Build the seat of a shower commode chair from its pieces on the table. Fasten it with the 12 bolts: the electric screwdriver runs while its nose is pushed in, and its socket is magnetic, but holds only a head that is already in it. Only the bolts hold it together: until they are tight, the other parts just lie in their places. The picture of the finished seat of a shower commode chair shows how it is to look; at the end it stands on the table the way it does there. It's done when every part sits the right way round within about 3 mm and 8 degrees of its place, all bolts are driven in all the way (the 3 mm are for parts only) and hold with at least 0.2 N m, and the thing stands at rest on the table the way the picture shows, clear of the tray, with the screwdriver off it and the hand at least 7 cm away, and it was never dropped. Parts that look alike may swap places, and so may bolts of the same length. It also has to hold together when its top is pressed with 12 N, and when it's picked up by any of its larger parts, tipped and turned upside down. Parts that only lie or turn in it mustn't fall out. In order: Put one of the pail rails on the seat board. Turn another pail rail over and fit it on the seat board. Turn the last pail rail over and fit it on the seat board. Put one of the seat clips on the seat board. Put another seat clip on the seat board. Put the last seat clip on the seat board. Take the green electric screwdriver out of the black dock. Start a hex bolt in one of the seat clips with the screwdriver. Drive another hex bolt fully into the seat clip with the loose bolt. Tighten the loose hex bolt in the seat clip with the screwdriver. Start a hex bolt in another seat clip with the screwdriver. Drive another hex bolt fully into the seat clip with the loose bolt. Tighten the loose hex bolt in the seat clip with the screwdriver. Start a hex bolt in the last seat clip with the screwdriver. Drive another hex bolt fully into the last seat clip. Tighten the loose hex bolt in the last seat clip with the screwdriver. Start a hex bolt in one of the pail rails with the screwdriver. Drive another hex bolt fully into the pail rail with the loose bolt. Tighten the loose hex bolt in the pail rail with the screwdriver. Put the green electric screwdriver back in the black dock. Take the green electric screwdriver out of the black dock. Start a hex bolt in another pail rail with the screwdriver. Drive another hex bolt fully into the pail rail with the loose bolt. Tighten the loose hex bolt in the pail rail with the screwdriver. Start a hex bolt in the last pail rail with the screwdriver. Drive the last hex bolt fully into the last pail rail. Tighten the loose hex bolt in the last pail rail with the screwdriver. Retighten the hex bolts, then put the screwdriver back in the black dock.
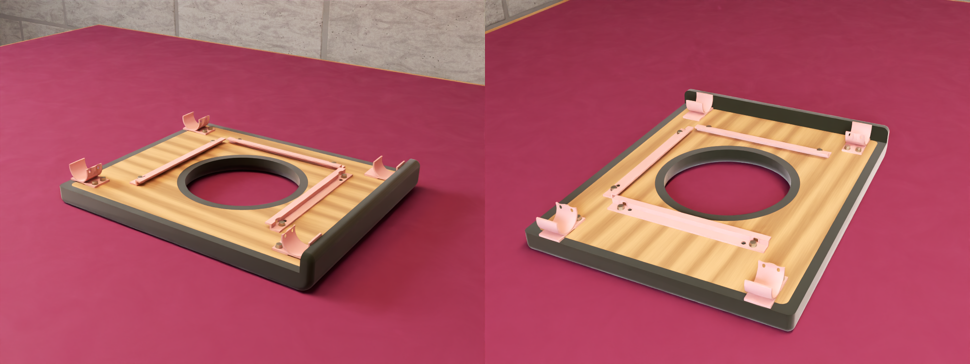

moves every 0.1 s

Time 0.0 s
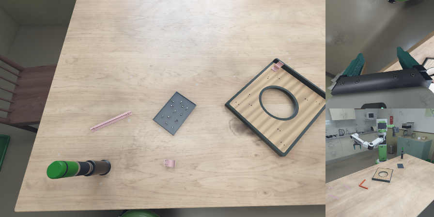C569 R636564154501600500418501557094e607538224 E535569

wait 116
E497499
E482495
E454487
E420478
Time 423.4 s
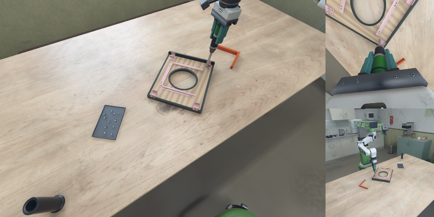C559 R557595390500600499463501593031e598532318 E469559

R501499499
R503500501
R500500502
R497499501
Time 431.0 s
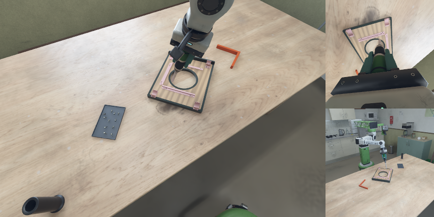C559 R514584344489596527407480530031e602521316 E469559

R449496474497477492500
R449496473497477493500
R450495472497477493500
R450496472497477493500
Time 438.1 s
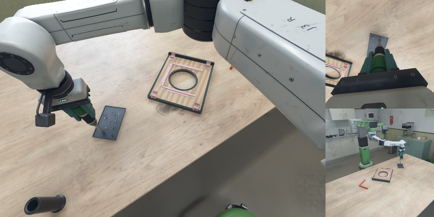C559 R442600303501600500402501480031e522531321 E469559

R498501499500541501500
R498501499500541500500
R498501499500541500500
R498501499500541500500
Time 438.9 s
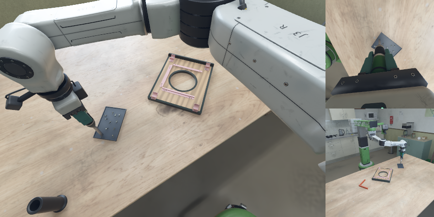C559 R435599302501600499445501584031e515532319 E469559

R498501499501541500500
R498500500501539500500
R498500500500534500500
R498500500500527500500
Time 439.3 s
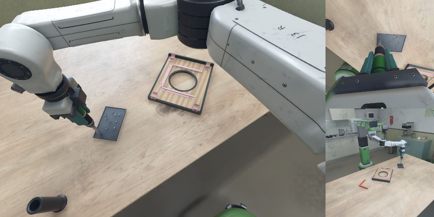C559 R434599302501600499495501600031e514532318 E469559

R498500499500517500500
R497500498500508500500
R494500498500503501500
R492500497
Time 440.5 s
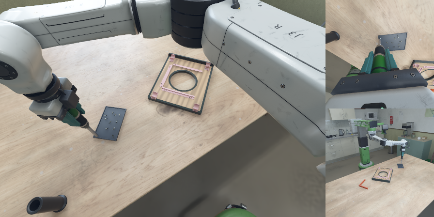C559 R432596300501600499507501600031e511530317 E469559

R510490500
R507493500
R504496500
hold
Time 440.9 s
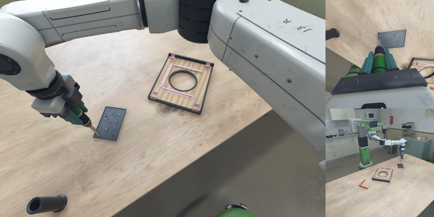C559 R434594300501600499507501600031e514529319 E469559

hold
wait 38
R500499500500499500500
R500499500500496500500
R500499501500492500500
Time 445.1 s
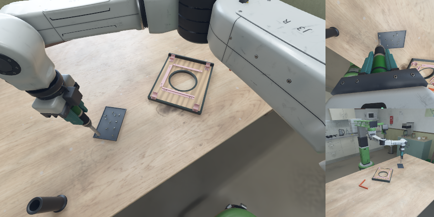C559 R434595300501600499503501600031e514529319 E469559

R500499502500484500500
R499499503500477500500
R498498504500471500500
R498498504500468500500
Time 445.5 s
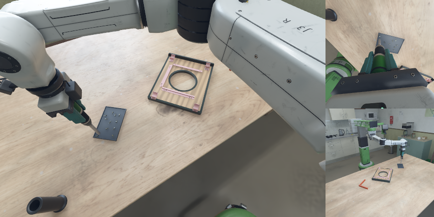C559 R434595301501600500468501595031e514529318 E469559

R499498504500466500500
R499498504500466500500
R499499505500466500500
R498499505500467500500
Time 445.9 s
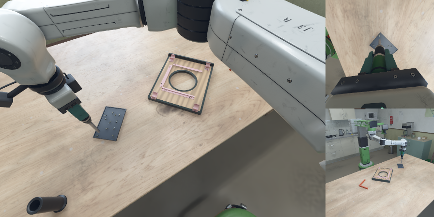C559 R433595303501600500426501568031e514528318 E469559

R498499504500471500500
R499499503500477500500
R500500502500485500500
R500501501500492500500
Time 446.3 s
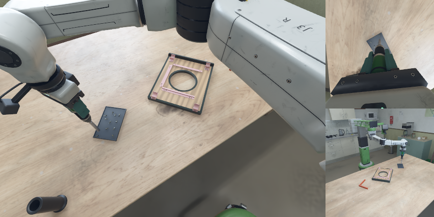C559 R433595304501600500410501543031e513528318 E469559

hold
R500499500500499500500
hold
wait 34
R499500498
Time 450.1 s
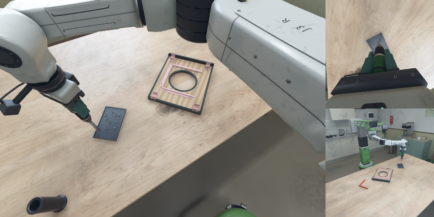C559 R432595304501600500409501541031e513528318 E469559

R497503495
R496505491
R496506490
R497506493
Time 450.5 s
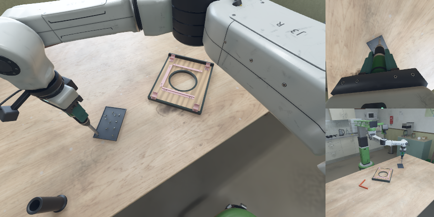C559 R431597301501600500409501542031e511530317 E469559

R499505497
R500503500
R501501500500502500500
R505500501500511500500
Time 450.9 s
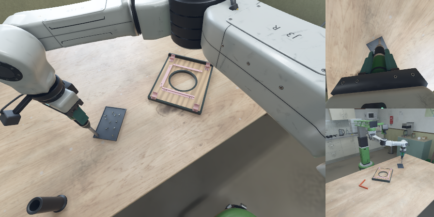C559 R431599301501600500409501542031e511531317 E469559

R509499501500519500500
R507499501500517500500
R501499500500510500500
R497500498
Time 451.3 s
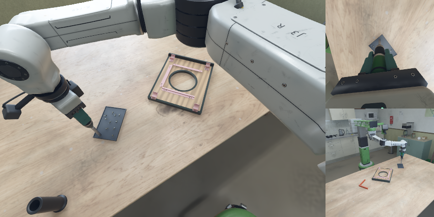C559 R433599301501600500421501561031e513531318 E469559

R494500497
R493500497
R493500497
R495500498
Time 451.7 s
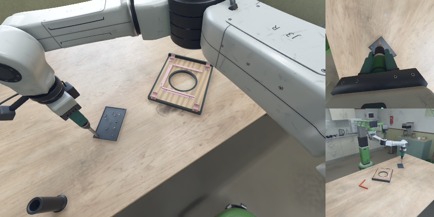C559 R430599300501600500421501562031e510531317 E469559

R497499499
R499496500
R501493501
R504489505
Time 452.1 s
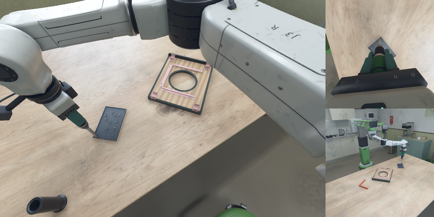C559 R430598300501600500421501561031e510530317 E469559

R507488509
R507490509
R505494506
R503497503
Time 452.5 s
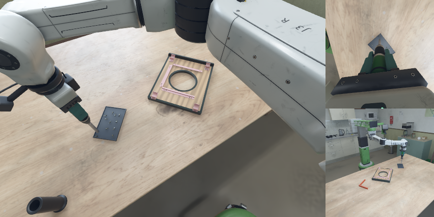C559 R432595303501600500421501561031e513528318 E469559

hold
hold
R500498500
hold
hold
R500499500
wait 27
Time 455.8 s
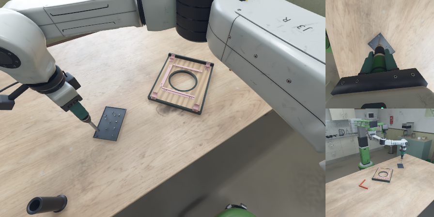C559 R432595304501600500421501561031e513528318 E469559

R502499500499501502500
R507499501499501506500
R516502502498502512500
R527506502496503521500e569525519
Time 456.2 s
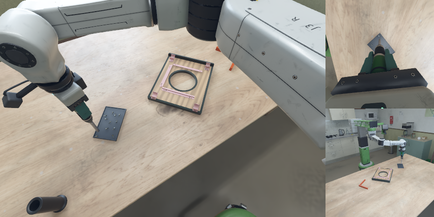C559 R436595304492600499422495563031e521530321 E469559

R536511502494503529500
R540516501492504533500e607550502
R539520500491504534500e607550487
R537526500491503534500e601556469
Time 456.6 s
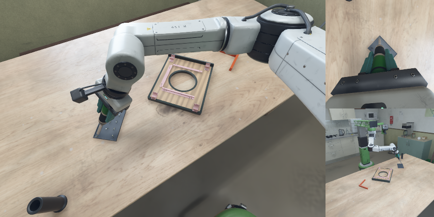C559 R451603305448585491435468569031e563549323 E469559

R534530500491503533500e588564452
R526527499493503528500
R517523500495502520500
R507516499497501511500
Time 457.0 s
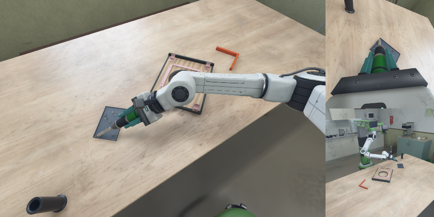C559 R462613305419556486454453575031e592574302 E469559

R501510499499500505500
R499505498
R499503499
R499502500
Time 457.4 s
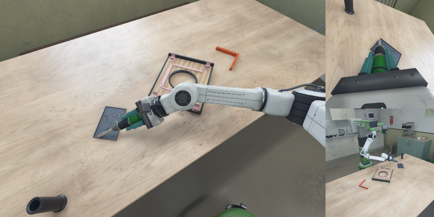C559 R462616305416552486457451576031e593579297 E469559

R498502500
R496501499
R495500498500500498500
R496500499499501498500
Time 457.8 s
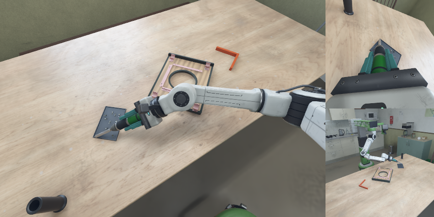C559 R461616304415552486458451576031e591580297 E469559

R497501499496502498500
R497501499490505497500
R497501499483510496500
R498501499476514495500
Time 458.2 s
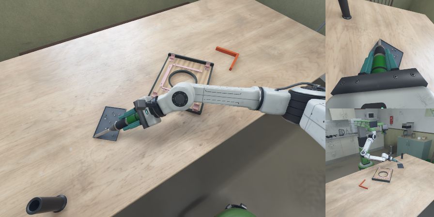C560 R465621306416552486463463586031e595583300 E469559

R498501498471517495500
R498501498468519494500
R498500497467519494500
R498500498467519495500
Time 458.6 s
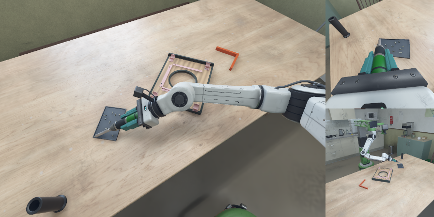C559 R460617305416553486488507599031e591578300 E469559

R498500498467519495500e498503498
R498500498467520495500
R498500497467520495500
R498500498467519495500
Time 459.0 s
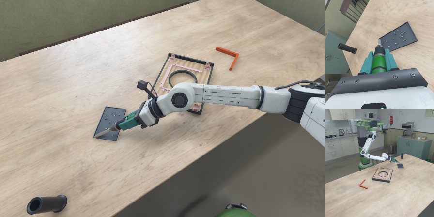C559 R460617305416552487518551584031e591578299 E469559

R497499498467519495500
R497499498467520495500
R498499498467520495500
R498499498466519495500
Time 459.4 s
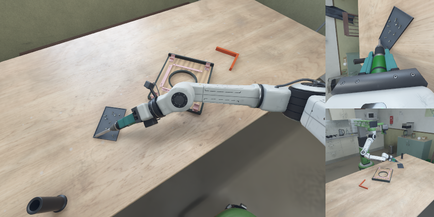C559 R460617305416553487543579543031e590577300 E469559

R498499498467519495500e498504499
R497498498470518496500
R497498498474515496500
R497497499481510498500
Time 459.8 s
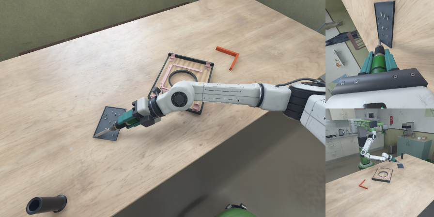C559 R460616305416553487554584495031e590576301 E469559

R498497498488506499500
R500494498494503500500
R500490498498501498500
R496483497501499492500
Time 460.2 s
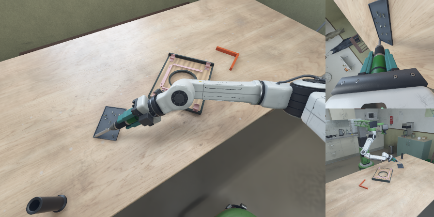C559 R460615304417554486556581482031e590574302 E469559

R490477495502499484500e470440547
R480472493504500475500
R471470492505500470500
R463471490506500468500e404449528
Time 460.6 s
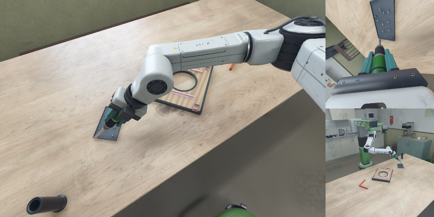C559 R453605302440579489580559487031e568546323 E469559

R461475489506500467500e396463510
R460480488506500467500
R460484488506500468500
R467489489505501475500
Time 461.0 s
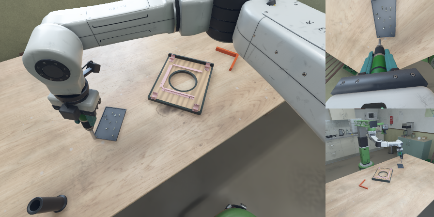C559 R436596297484599497598516490031e524530322 E469559

R477494493503501483500
R489498498501500491500
hold
R500499500
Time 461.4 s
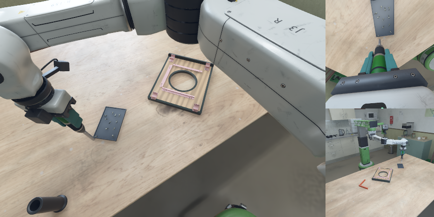C559 R430595295500600499600499490031e508527316 E469559

hold
hold
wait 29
R501499500500498501500
R503499501500494503500
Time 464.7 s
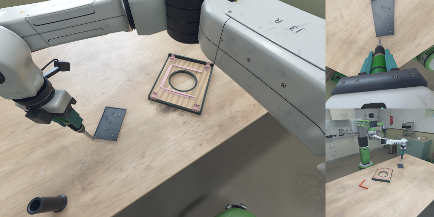C559 R430595295500600499600500491031e509527316 E469559

R507499502500487506500
R512500504500479509500
R516501505501472512500
R519502505502468514500
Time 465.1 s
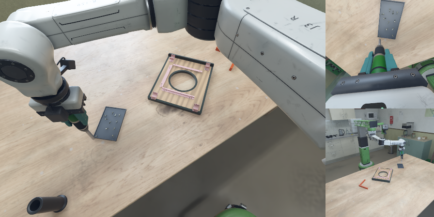C559 R434596297487599498597513520031e520529321 E469559

R520503505504466514500
R520504505506466515500
R519506505507467516500
R519507505509467516500
